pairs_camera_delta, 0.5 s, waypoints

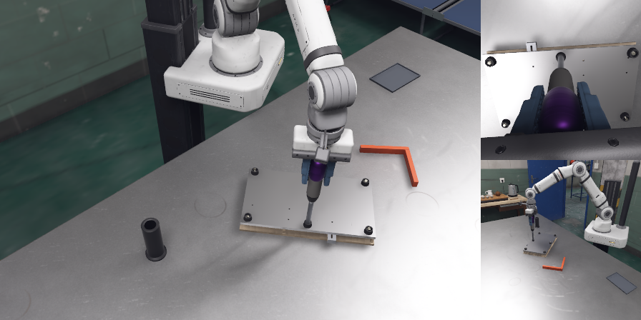R 156 37 957, -1 72 70, -99 -8 7, 34. Base. Camera 1651, 0 -71 -71

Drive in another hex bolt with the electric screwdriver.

position x=+0 y=+4 z=+4 rotation rx=+0.1 ry=-0.1 rz=+0.1 grip=-34
